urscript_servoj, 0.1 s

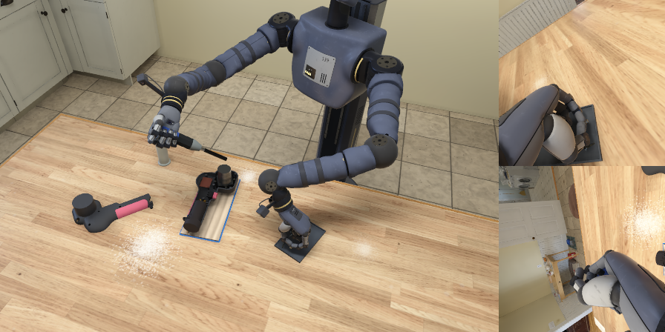R joints 73 10 -44 60 64 -38 130, 796 26 366, 42 86 29, 66 -7 -75, 0, tips 35 65 102, 20 40 67, 6 37 69, -9 30 65, -22 29 64. L joints 81 36 -99 74 62 -102 157, 603 338 27, 19 5 -98, 38 -93 3, 0, tips 17 -39 106, 19 -51 108, 7 -45 65, -10 -42 57, -22 -41 52. Torso joints 606. Base. Camera 1151 725 1016, -49 -52 -70, -73 69 0
servoj([1.2697, 0.1829, -0.7634, 1.0457, 1.1144, -0.6690, 2.2618]) # right
rq_move(255) # right
set_thumb([0.035, 0.065, 0.102]) # right
set_index([0.020, 0.040, 0.067]) # right
set_middle([0.006, 0.037, 0.069]) # right
set_ring([-0.009, 0.030, 0.065]) # right
set_little([-0.022, 0.029, 0.064]) # right
servoj([1.4222, 0.6249, -1.7266, 1.2994, 1.0809, -1.7849, 2.7327]) # left
rq_move(255) # left
set_thumb([0.017, -0.039, 0.106]) # left
set_index([0.019, -0.051, 0.108]) # left
set_middle([0.007, -0.045, 0.065]) # left
set_ring([-0.010, -0.042, 0.057]) # left
set_little([-0.022, -0.041, 0.052]) # left
set_torso([0.606])
set_base([0.000, 0.000, 0.0000])

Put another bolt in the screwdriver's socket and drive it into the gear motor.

servoj([1.2874, 0.1816, -0.7630, 1.0430, 1.1136, -0.6887, 2.2755]) # right
set_thumb([0.033, 0.070, 0.100]) # right
set_index([0.020, 0.045, 0.053]) # right
set_middle([0.006, 0.044, 0.052]) # right
set_ring([-0.011, 0.042, 0.055]) # right
set_little([-0.022, 0.039, 0.049]) # right
servoj([1.4919, 0.6950, -1.7547, 1.4947, 1.0806, -1.7278, 2.7430]) # left
set_thumb([0.020, -0.052, 0.099]) # left
set_index([0.022, -0.039, 0.099]) # left
set_middle([0.007, -0.045, 0.063]) # left
set_ring([-0.010, -0.042, 0.056]) # left
set_little([-0.022, -0.042, 0.051]) # left
set_torso([0.598])
set_base([0.000, 0.000, -0.0003])
